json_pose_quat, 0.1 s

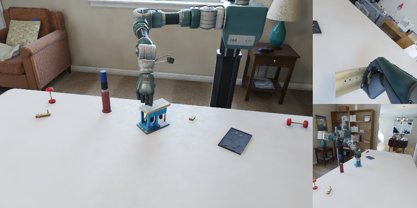R 531 -390 110, -11 4 -99, 99 9 -11, 0, tips 17 41 106, 19 51 107, 6 44 69, -10 41 62, -21 40 56. Base. Camera 1442 -235 662, -85 -12 -51, -15 99 1
{"arm": {"position": [0.531, -0.390, 0.110], "rotation": [0.054, -0.675, -0.736, 0.022], "gripper": 0.000, "thumb": [0.017, 0.041, 0.106], "index": [0.019, 0.051, 0.107], "middle": [0.006, 0.044, 0.069], "ring": [-0.010, 0.041, 0.062], "little": [-0.021, 0.040, 0.056]}, "base": [0.000, 0.000, 0.000]}

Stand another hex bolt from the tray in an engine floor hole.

{"arm": {"thumb": [0.017, 0.042, 0.106], "index": [0.019, 0.050, 0.107], "middle": [0.006, 0.044, 0.070], "little": [-0.021, 0.040, 0.057]}}
